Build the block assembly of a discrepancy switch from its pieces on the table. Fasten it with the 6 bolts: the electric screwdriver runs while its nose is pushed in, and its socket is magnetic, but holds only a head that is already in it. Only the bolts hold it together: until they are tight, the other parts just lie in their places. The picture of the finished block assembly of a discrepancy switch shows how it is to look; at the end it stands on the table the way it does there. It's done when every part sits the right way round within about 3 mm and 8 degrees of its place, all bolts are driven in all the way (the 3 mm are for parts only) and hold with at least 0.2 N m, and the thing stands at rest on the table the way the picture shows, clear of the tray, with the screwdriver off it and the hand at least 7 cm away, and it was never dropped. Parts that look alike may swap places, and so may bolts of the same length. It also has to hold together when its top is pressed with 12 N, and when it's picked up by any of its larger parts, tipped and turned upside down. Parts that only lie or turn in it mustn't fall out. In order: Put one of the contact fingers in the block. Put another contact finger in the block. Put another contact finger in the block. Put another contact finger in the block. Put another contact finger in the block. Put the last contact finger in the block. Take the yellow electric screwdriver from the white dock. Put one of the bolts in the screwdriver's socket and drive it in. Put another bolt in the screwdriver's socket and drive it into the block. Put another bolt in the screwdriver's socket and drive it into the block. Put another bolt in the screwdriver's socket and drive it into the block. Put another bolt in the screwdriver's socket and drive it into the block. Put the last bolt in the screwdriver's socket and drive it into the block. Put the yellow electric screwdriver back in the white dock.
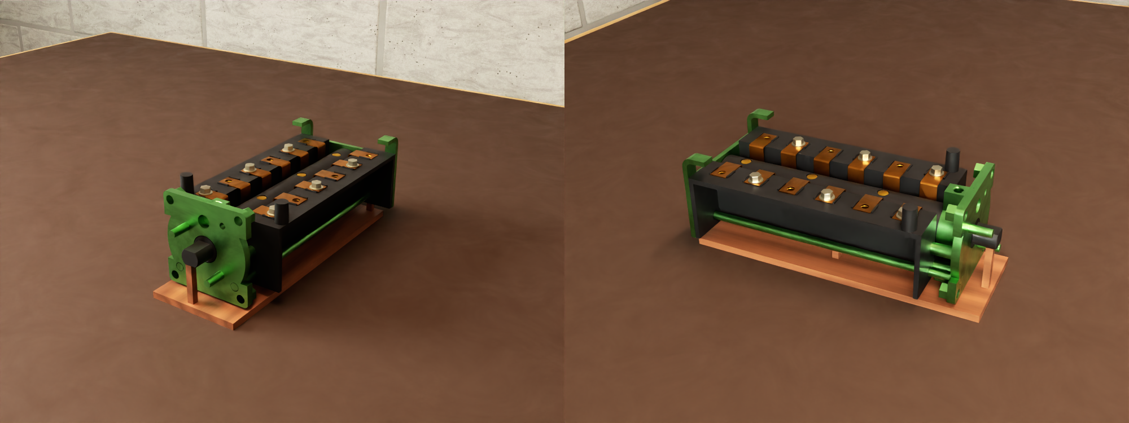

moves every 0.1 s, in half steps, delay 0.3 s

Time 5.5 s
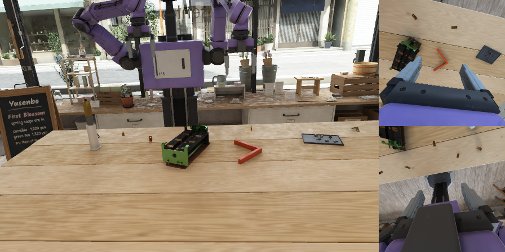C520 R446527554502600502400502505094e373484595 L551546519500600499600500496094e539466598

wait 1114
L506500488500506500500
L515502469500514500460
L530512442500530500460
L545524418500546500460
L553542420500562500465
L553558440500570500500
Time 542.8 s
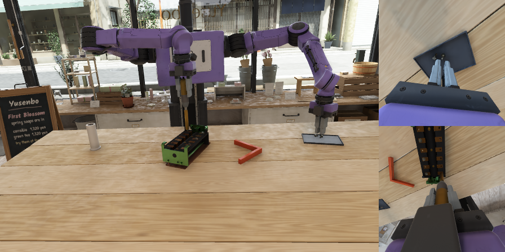C520 R492563505503600501405502530030e409505515 L634612509499600499561500421010e629514581

hold
hold
hold
hold
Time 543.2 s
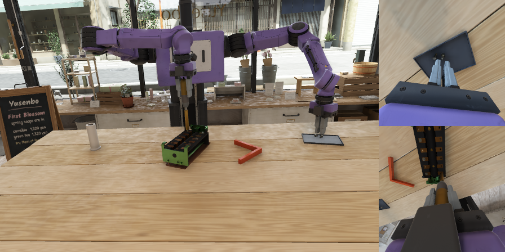C520 R493563505503600501405502530030e410505515 L634612509499600499561500421010e629514581

hold
R500502500
R500504500
R500506500
R500506500
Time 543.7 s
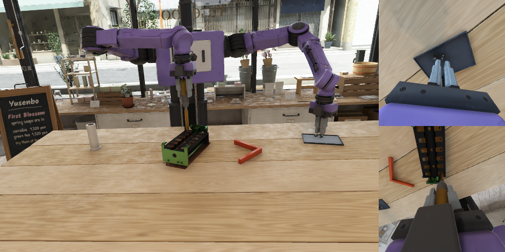C520 R493563505503600501405502530030e410505515 L634612509499600499561500421010e629514581

R500506500e499512498
hold
R500508500
hold
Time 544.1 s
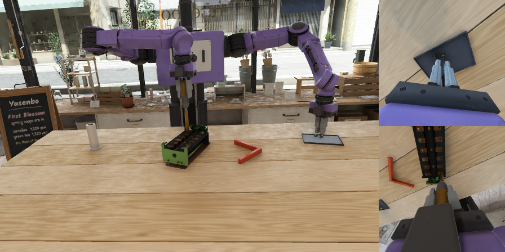C520 R493564505503600501405502530030e410505515 L634612509499600499561500421010e629514581

R500508500
hold
hold
R500508500
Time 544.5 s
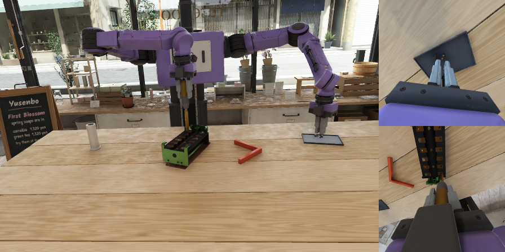C520 R493564505503600501405502530030e410507515 L634612509499600499561500421010e629514581

hold
hold
hold
R500508500
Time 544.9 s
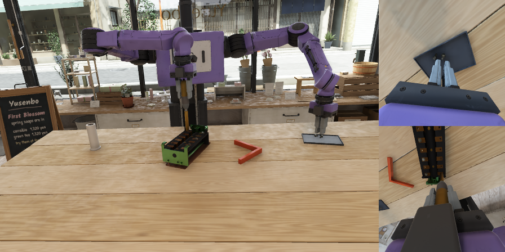C520 R493564505502600501405502530030e410507515 L634612509499600499561500421010e629514581

hold
hold
R500508500
hold
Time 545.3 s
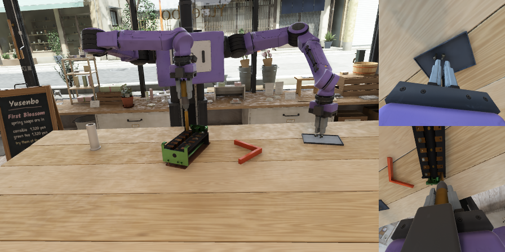C520 R493565505502600501405502530030e410507515 L634612509499600499561500421010e629514581

R500508500
R500508500
R500510500
hold
